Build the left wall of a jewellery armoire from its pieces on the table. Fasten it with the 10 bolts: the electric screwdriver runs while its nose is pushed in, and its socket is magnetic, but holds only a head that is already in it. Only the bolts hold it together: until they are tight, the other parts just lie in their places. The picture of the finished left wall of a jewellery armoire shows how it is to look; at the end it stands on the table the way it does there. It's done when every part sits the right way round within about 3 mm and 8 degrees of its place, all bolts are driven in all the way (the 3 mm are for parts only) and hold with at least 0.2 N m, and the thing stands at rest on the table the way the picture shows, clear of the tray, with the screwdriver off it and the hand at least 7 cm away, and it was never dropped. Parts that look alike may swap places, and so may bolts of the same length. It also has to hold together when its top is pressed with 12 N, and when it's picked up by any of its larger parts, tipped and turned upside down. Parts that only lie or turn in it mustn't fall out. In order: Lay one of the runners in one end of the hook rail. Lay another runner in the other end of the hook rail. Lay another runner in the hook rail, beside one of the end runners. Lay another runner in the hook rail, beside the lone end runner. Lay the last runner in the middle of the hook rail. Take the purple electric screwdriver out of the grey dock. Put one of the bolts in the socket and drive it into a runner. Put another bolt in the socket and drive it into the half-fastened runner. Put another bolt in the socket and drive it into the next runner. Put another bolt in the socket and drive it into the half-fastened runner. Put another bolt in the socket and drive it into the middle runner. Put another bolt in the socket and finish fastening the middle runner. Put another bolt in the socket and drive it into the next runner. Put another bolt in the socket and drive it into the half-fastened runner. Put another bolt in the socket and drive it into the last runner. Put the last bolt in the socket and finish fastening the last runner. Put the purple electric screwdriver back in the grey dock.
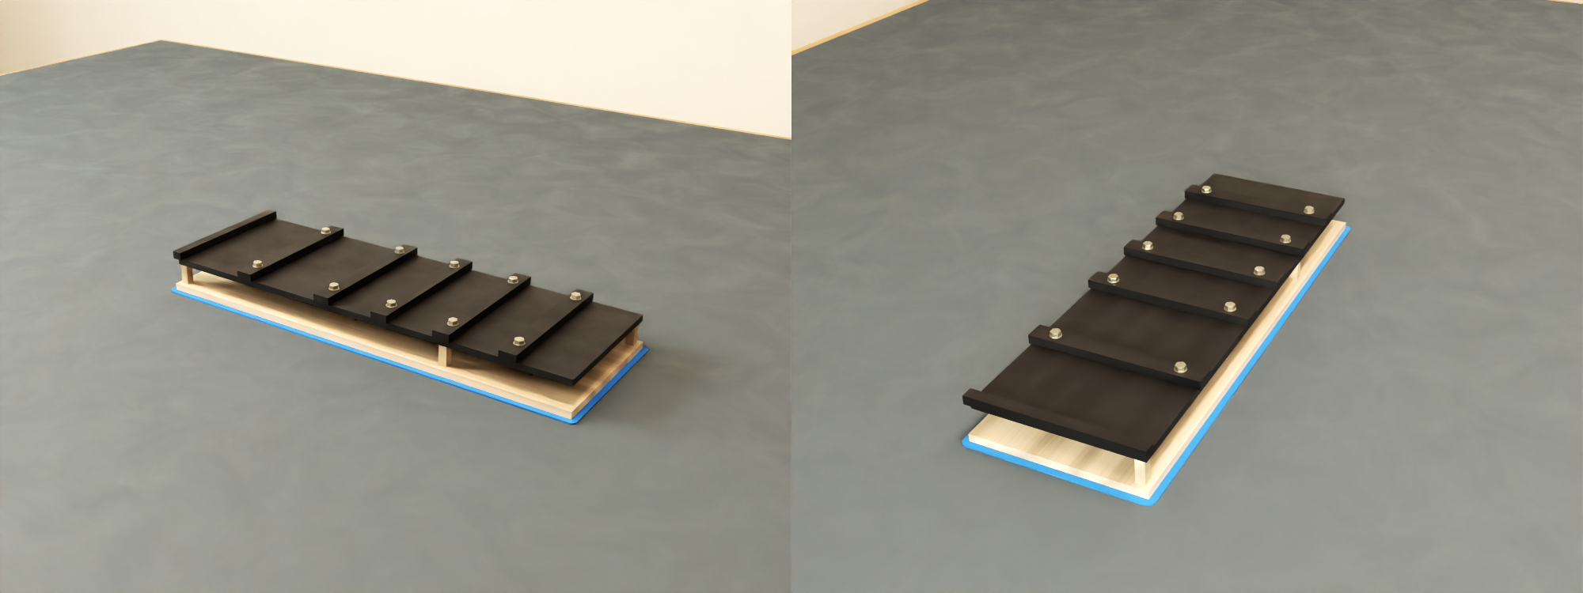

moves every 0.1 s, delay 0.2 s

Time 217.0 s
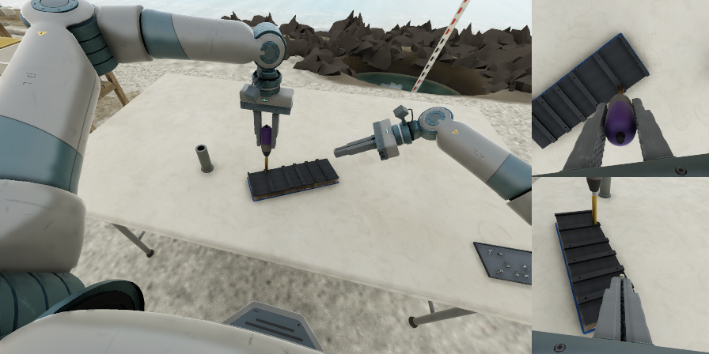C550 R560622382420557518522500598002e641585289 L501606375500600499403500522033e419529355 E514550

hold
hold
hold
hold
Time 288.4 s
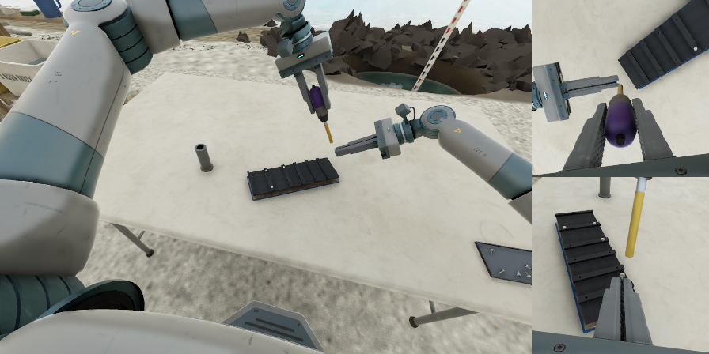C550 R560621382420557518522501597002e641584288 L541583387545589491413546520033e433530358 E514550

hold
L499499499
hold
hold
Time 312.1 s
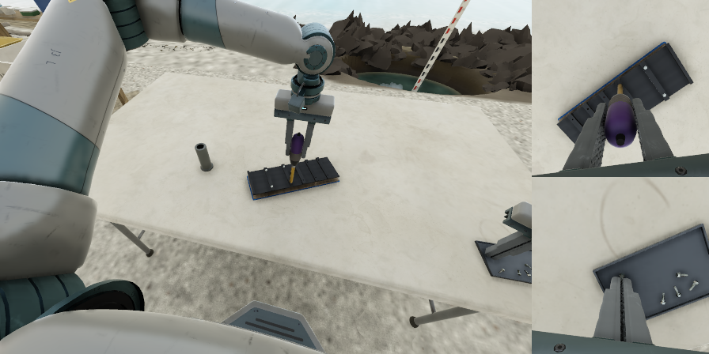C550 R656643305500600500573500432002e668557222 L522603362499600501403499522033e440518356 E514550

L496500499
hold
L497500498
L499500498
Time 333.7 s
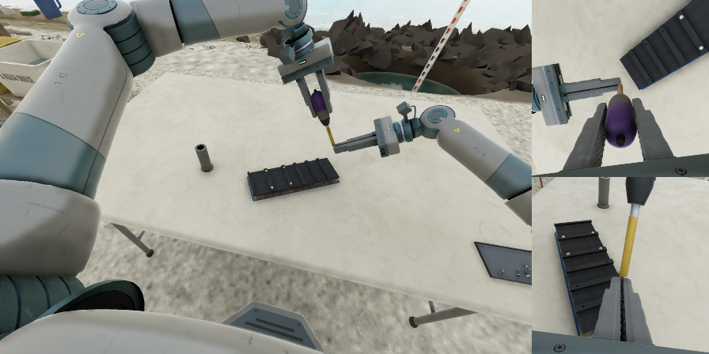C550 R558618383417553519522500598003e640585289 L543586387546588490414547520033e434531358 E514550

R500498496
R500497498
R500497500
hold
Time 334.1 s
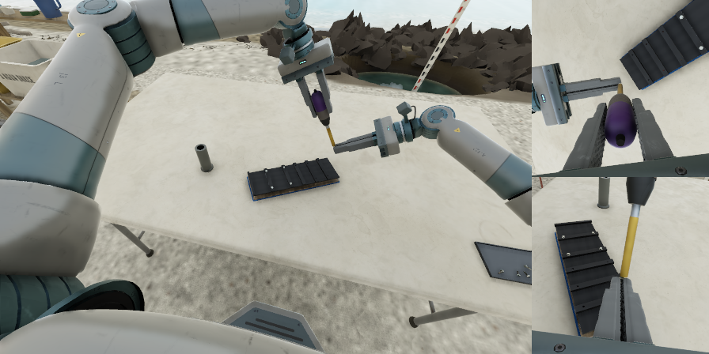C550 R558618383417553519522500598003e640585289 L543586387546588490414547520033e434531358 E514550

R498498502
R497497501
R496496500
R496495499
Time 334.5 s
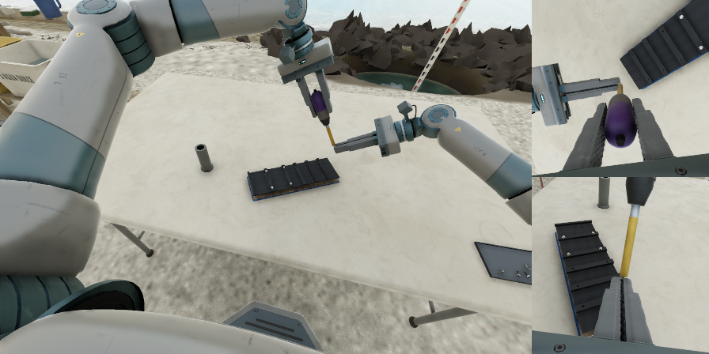C550 R559618383417553518522500598003e640585289 L543586387546588491414547520033e434531358 E514550

R495494499
R495493500
R495492500
hold
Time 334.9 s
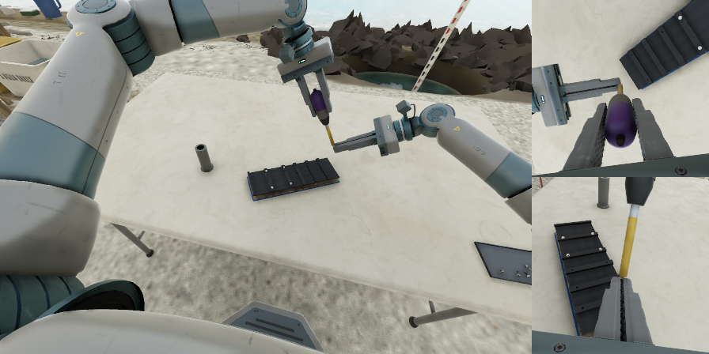C550 R558617383418554518522500598003e640585289 L542586387546588490414547520033e434530358 E514550

hold
hold
hold
R499497499
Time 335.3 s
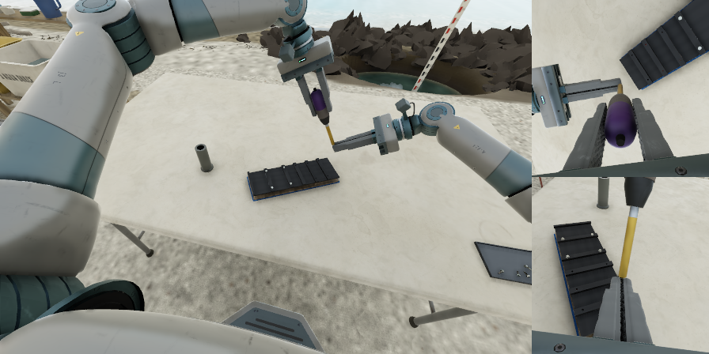C550 R557616383418554518522500598003e640584290 L542585387546588490414547520033e434530358 E514550

R500499499
R501501499
R501500499
R501499499
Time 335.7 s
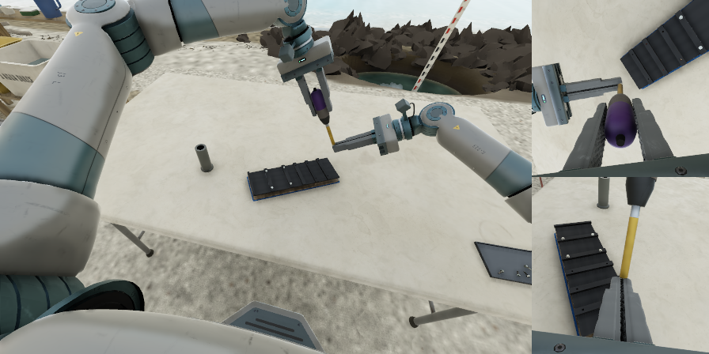C550 R557617383418554518522500598003e640584290 L543585388546588491414547520033e434530358 E514550

hold
hold
hold
hold
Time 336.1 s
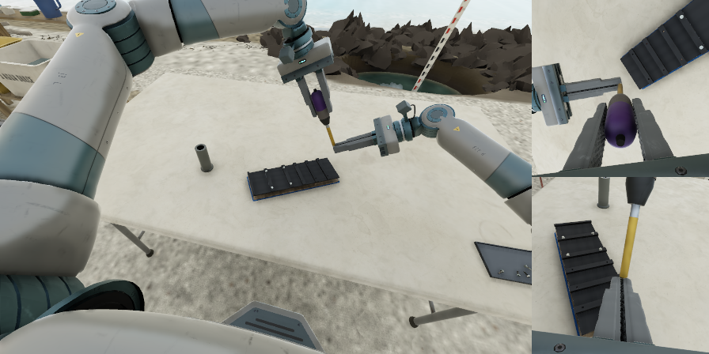C550 R558618383417553518522500598003e640585289 L543586387546588491414547520033e434530358 E514550

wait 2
R499499499
R500501499
R501503498500500500500
R502505497499500498500
R502506496499500497500
R501505495499500496500
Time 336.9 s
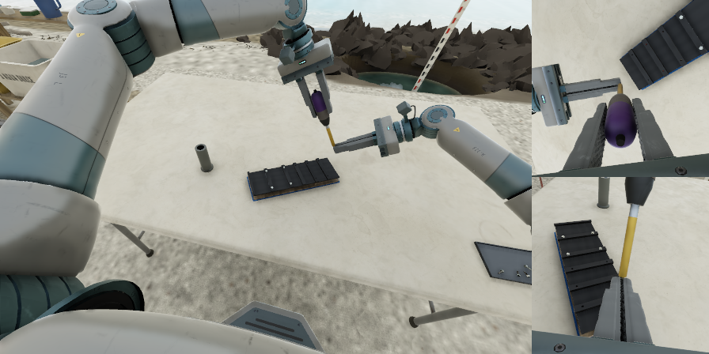C550 R558618383417553518522500598003e640585289 L543587387546588490414547520033e434531358 E514550

R500502496499500496500
R500500497
R500500498
hold
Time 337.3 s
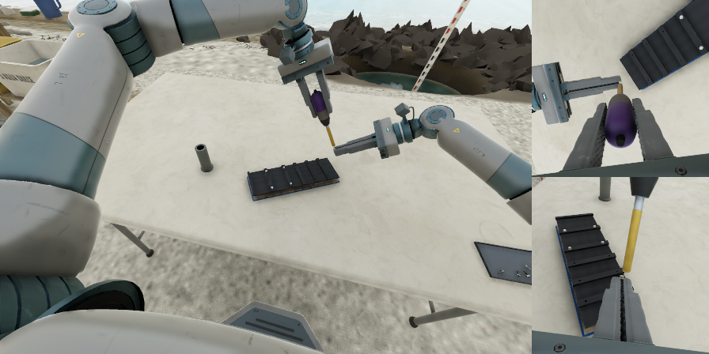C550 R559620382420557518522501598003e641585289 L543586387546588490414547520033e434531358 E514550

hold
R499499499
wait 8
R499498500500500497500
R500497502499500494500
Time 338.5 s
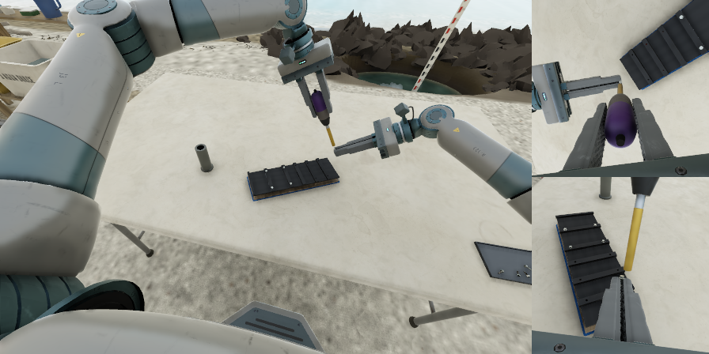C550 R559620382420557518522501598003e641584289 L543586387546588490414547520033e434531358 E514550

R499495503499500492500
R499493502498500492500
R499492501499500494500
R498493499
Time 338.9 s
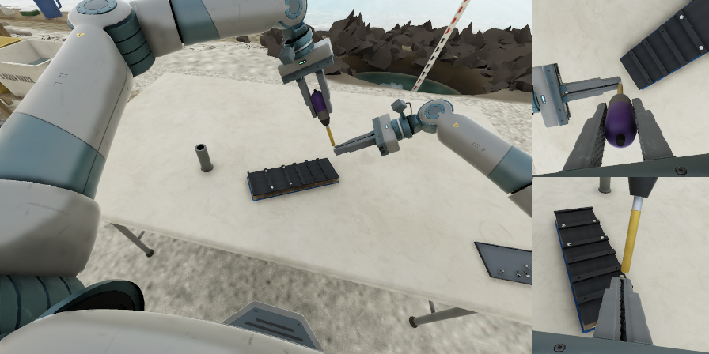C550 R559619383424562517522500598003e640582291 L543586387546588490414547520033e434531358 E514550

R498495499
R498497500
hold
R498498499
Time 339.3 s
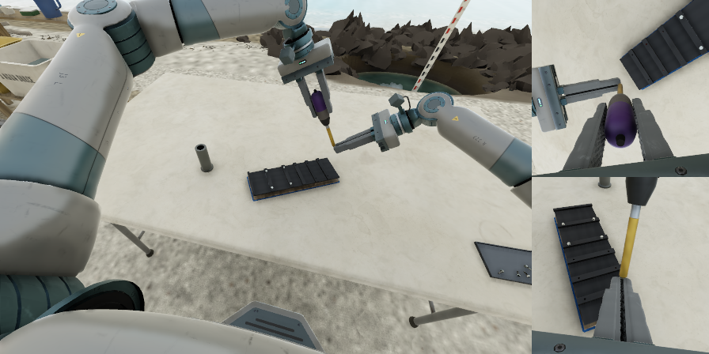C550 R559618383426566516522500598003e640578292 L543586387546588490414547520033e434531358 E514550

R498498497
Re501497501
R500497497 Le503499499
R500497499
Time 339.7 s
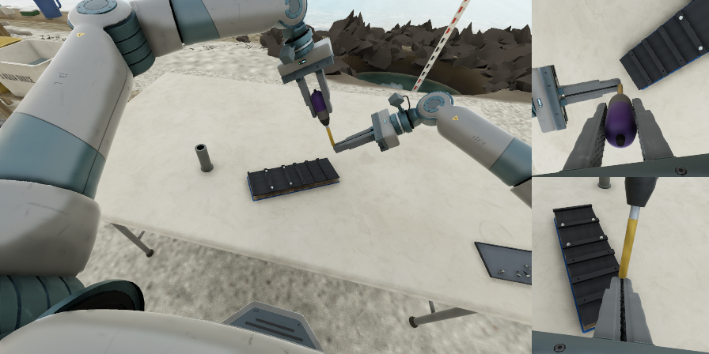C550 R559618383426566517522500598003e640578292 L543586387546588490414547520033e434531358 E514550

R500497500
R499498501
R498497501
R497496500
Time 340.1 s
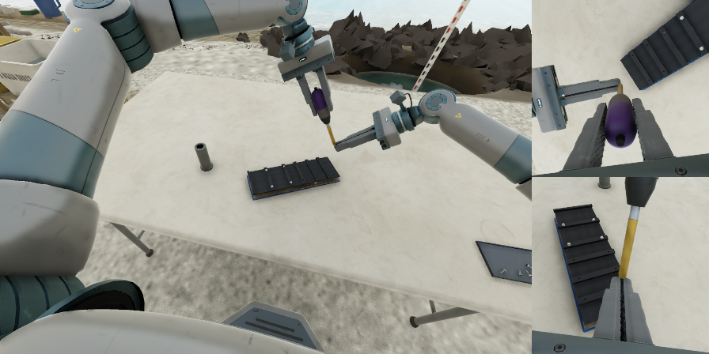C550 R559616383426566516522500598003e641576292 L543585387546588490414547520033e434529358 E514550

R496495499
R496494498
R496493499
R496493499
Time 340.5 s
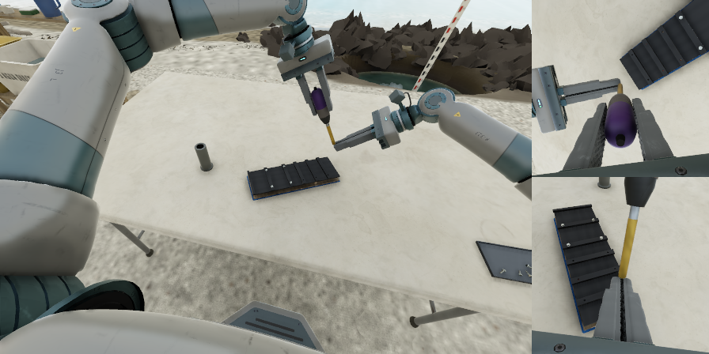C550 R558616383427566516522500598003e640576293 L543585387546588490414547520033e434528357 E514550

R496493500
hold
hold
hold
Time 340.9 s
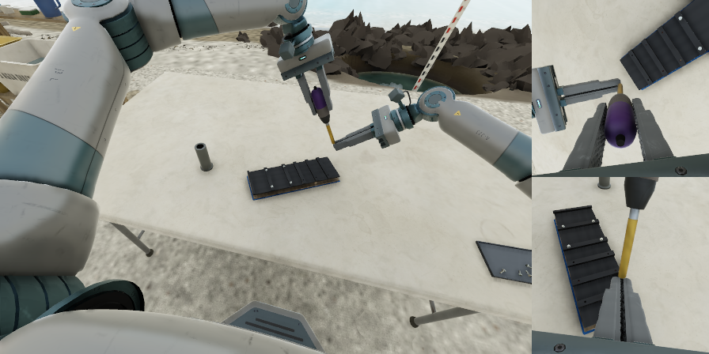C550 R558615383427566516522500597003e640575293 L542584387546588490414547520033e434528357 E514550

R498497499
R499500499
R500501499
R500502499
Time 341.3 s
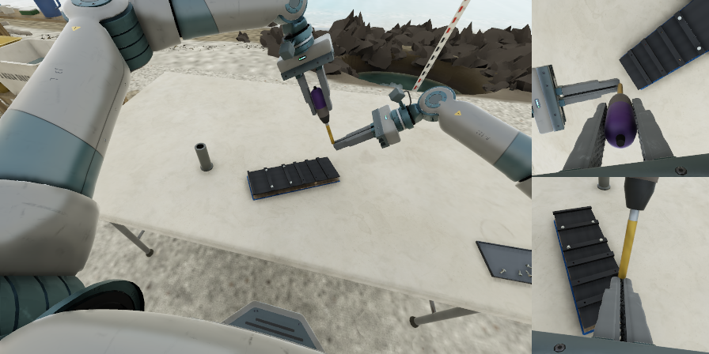C550 R558615383427566516522500597003e640575293 L542584387545589490414546520033e434528357 E514550

hold
hold
R499499499
hold
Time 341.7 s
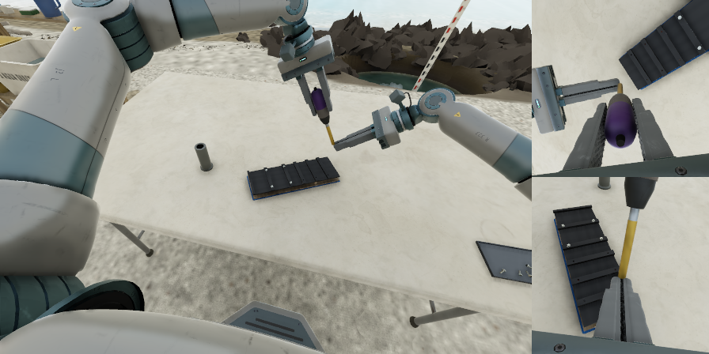C550 R559616383426566516522500598002e640576293 L543585387545589491414546520033e434528357 E514550

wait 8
R499499499500500500514
R499499499500500500509
hold
hold
L497496499
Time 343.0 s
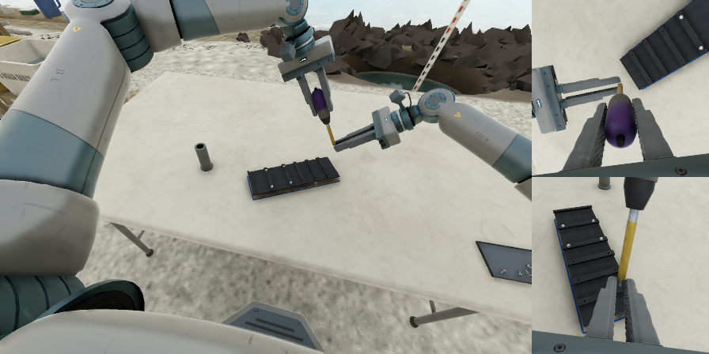C550 R558616383426566516522500598012e640576293 L543585387546588490414547520033e434528358 E514550

L495490500
R501497498 L490485500501500502500
R505492496 L485483500502500506500
R513487493499501500500 L481488498503500510500
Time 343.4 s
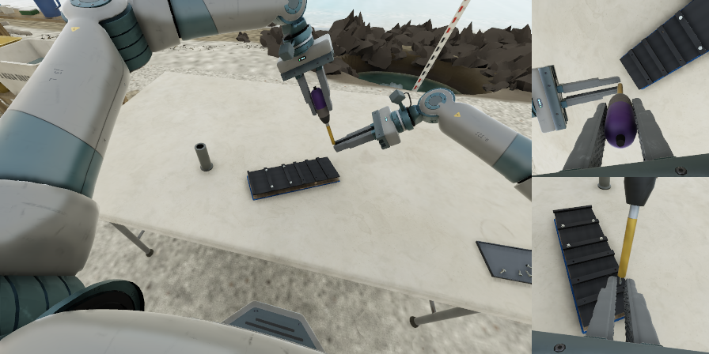C550 R558616383426566516522500598012e640576293 L542584387546588490414547520033e434528357 E514550

R524482488496503499500 L481498495504500515500
R534484481492507498503 L482507493505500519500
R542492470485514496500 L483514492505500522500
R545502461479519494505 L484518492505500522500
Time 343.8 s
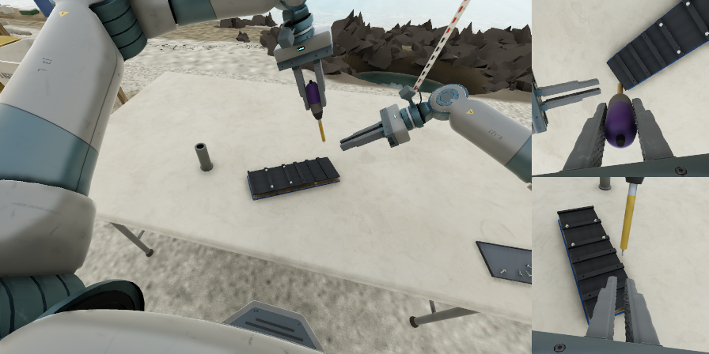C550 R564612381427566516524503597012e643574291 L536581387534594494409535521033e435523356 E514550

R547507456475524493500 L485525491505500520500e530490498
R546509454474525493503 L486530492505500517500
R546510455475527493500 L489532495503500512500
R545511456476527492503 L492527498
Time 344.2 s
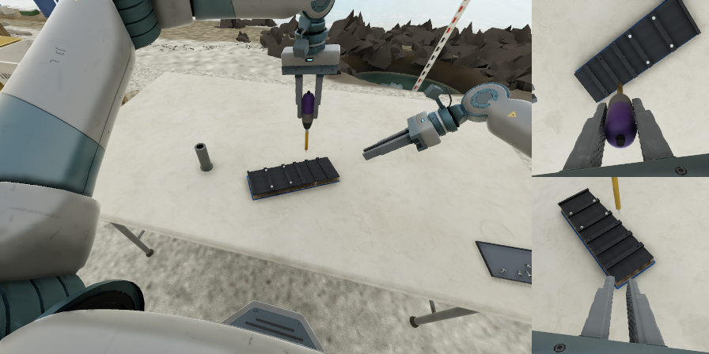C550 R580612368436575515547523585021e651568280 L531589384509600500403509522033e443517355 E514550

R544510457477528492500 L496520499
R544509457478529492503 L497512499
R544508456479530491500e514485465 L498504499501500500500
R545509455481531491503
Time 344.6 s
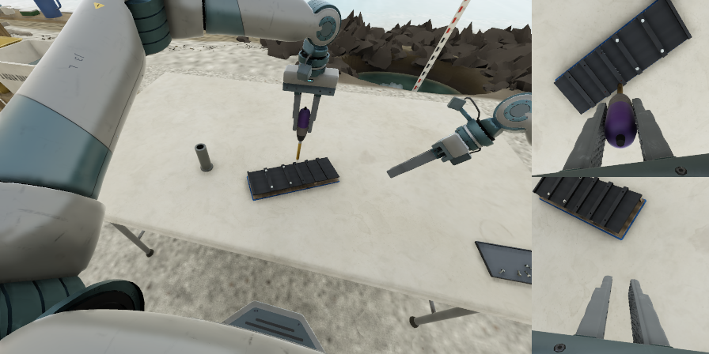C550 R594616355446583512571537560023e659563266 L529598384501600501403500522033e448520356 E514550

R546509454482531490500
R546509454483532491500 L499498499
R545509456484532490500
R544509457485533490506
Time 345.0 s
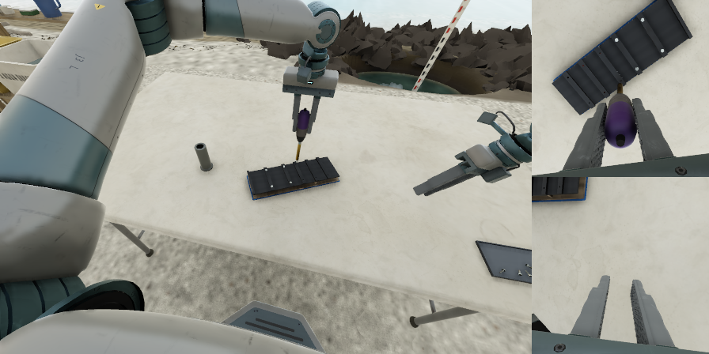C550 R612620338461592509592537515029e664557252 L529599384501600502403500522033e448520356 E514550

R545509457487533489500
R546509455488534489500
R547510455489534489500e503494463
R547511454490534489505
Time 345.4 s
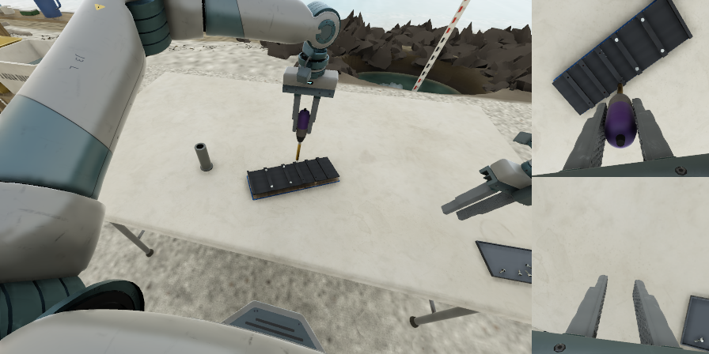C550 R628623323476597506593525472035e667555238 L529599384501600502403500522033e447520356 E514550

R546511455492534489500
R542512457494532489500 L499499499
R536513463496527490500
R529516470497520492500
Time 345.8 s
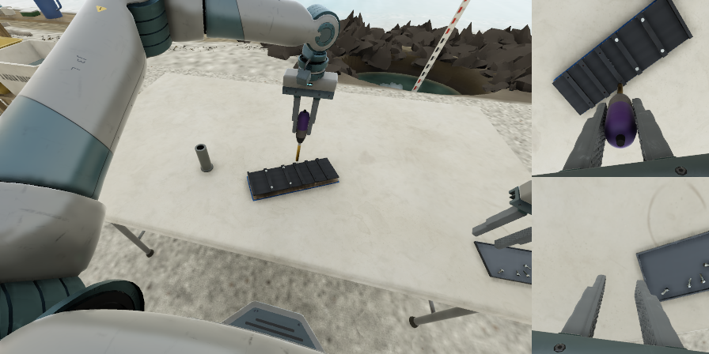C550 R645629308490599502575509435040e668555224 L529601384501600502403500522033e447521356 E514550

R522518478498512495500
R515519484499506497505
R510516489
R505510493500501499497
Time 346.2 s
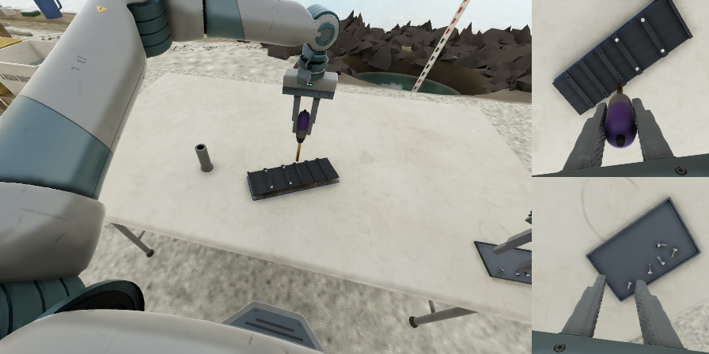C550 R655635298499600500558501419040e667554215 L529600384501600502403500522033e448521356 E514550

R502504495
hold
R499499499
hold
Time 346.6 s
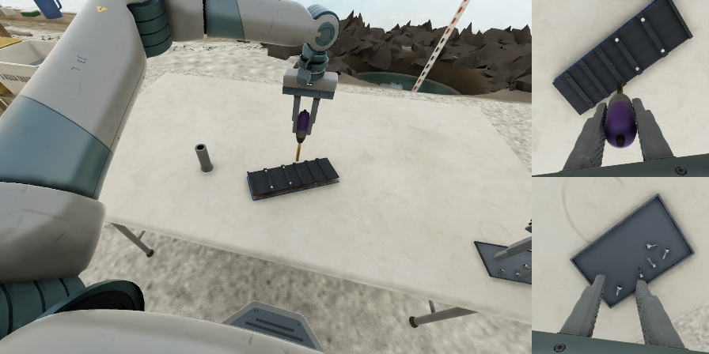C550 R658639296500600499557500418042e667555212 L529600384501600502403500522033e447521356 E514550

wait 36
R499499499500502500469
R498500499500508500500 L498499498
R498502499500512500500 L497501497
R498504499500510500500 L496502496
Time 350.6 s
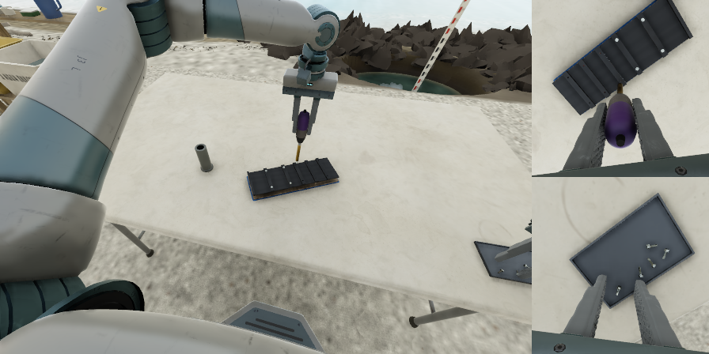C550 R658639296500600499557500418023e667555212 L529600384501600502403500522033e448521356 E514550

R498505499 L497503497
R499506499 L498502498
R499506499 L499502499
R499506499 L498502499
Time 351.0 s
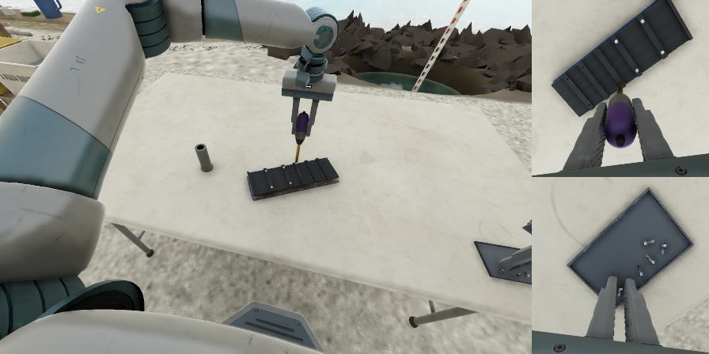C550 R657640295500600499547500412011e667555213 L528602383501600502403500522033e447521357 E514550

R499506499 L498503499
R499504499 L498504499
R499502499 L498506499
L498506498
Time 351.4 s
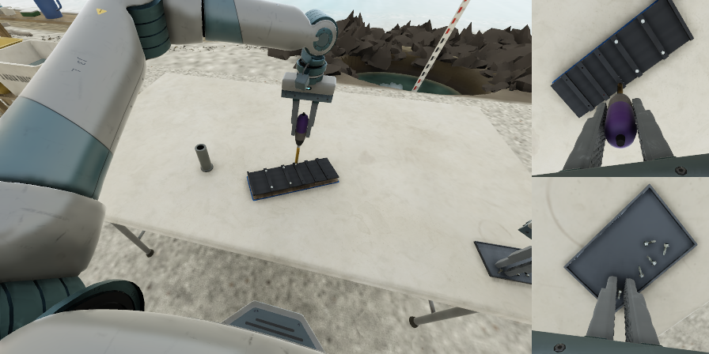C550 R657642295499600499547500412011e667555213 L528602383501600502403500522033e446522357 E514550

R499500499500500500489
L499504498
hold
L500499500
